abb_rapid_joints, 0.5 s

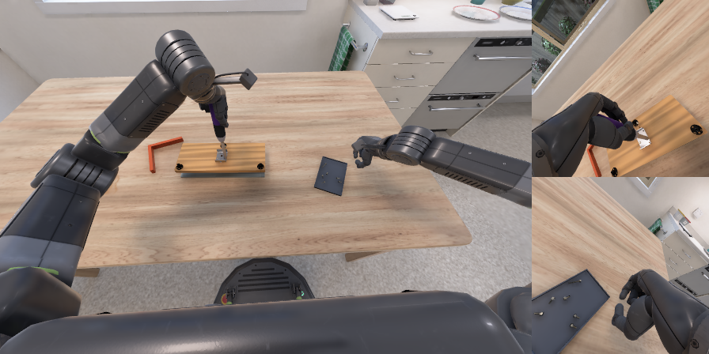R joints 71 75 -83 117 44 -57 62, 469 -346 56, 0 1 -100, 99 -11 0, 1, tips 18 35 107, 18 59 107, 6 43 74, -10 40 66, -22 39 59. L joints 73 26 -54 106 43 -105 53, 521 98 202, -6 6 -100, -100 4 6, 1, tips 30 -42 120, 23 -56 124, 5 -61 124, -11 -43 56, -22 -41 51. Torso joints 242. Base. Head -3 53. Camera 108 -7 556, 53 -3 -85, -6 -100 0
T_ROB_R: MoveAbsJ [70.7,74.7,-82.8,116.6,43.8,-56.8,62.4], vmax, fine, tool0;
T_ROB_R: g_MoveTo 1.1;
T_ROB_R: Set_thumb [17.7,34.9,106.7];
T_ROB_R: Set_index [18.2,59.1,107.5];
T_ROB_R: Set_middle [6.2,43.1,74.1];
T_ROB_R: Set_ring [-10.0,40.5,65.6];
T_ROB_R: Set_little [-21.6,38.7,59.3];
T_ROB_L: MoveAbsJ [73.2,25.7,-53.7,105.9,43.1,-105.4,53.5], vmax, fine, tool0;
T_ROB_L: g_MoveTo 1.3;
T_ROB_L: Set_thumb [30.3,-42.1,120.2];
T_ROB_L: Set_index [23.0,-56.2,123.7];
T_ROB_L: Set_middle [5.2,-60.7,124.3];
T_ROB_L: Set_ring [-11.0,-42.6,55.8];
T_ROB_L: Set_little [-22.1,-41.5,50.8];
Set_torso [242.1];
Set_base [0.0,0.0,0.0];
Set_head [-3.4,52.8];

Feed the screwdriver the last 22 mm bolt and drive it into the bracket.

T_ROB_R: g_MoveTo 0.6;
T_ROB_R: Set_thumb [17.7,35.0,106.7];
T_ROB_R: Set_index [18.2,58.7,108.1];
T_ROB_R: Set_middle [6.1,43.0,74.2];
T_ROB_R: Set_ring [-10.0,40.6,65.4];
T_ROB_R: Set_little [-21.5,38.6,59.3];
T_ROB_L: MoveAbsJ [73.2,25.6,-54.0,105.7,43.2,-105.8,53.3], vmax, fine, tool0;
T_ROB_L: g_MoveTo 0.0;
T_ROB_L: Set_thumb [19.6,-53.8,116.3];
T_ROB_L: Set_index [21.7,-49.2,121.1];
T_ROB_L: Set_middle [5.1,-48.4,118.6];
T_ROB_L: Set_ring [-10.1,-42.3,55.9];
T_ROB_L: Set_little [-21.5,-41.4,51.1];
